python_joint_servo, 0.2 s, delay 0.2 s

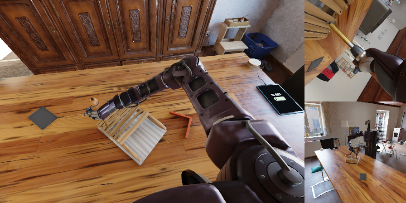R joints 79 23 -125 77 -141 -39 120, 527 80 196, 65 76 -10, -76 63 -18, 0, tips 16 59 94, 18 64 105, 4 35 101, -10 50 101, -21 76 91. Torso joints 736. Base. Head -24 53. Camera 120 -32 689, 55 -24 -80, -41 -91 0
arm.servo_j([1.381, 0.407, -2.182, 1.346, -2.455, -0.679, 2.102])
arm.gripper.move(0.000)
arm.move_thumb(0.016, 0.059, 0.094)
arm.move_index(0.018, 0.064, 0.105)
arm.move_middle(0.004, 0.035, 0.101)
arm.move_ring(-0.010, 0.050, 0.101)
arm.move_little(-0.021, 0.076, 0.091)
torso.move(0.736)
base.move(0.000, 0.000, 0.000)
head.move(-0.419, 0.926)

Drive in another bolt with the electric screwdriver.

arm.servo_j([1.375, 0.404, -2.186, 1.330, -2.457, -0.692, 2.104])
arm.move_thumb(0.019, 0.079, 0.076)
arm.move_index(0.018, 0.054, 0.104)
arm.move_middle(0.004, 0.031, 0.099)
arm.move_little(-0.021, 0.079, 0.090)
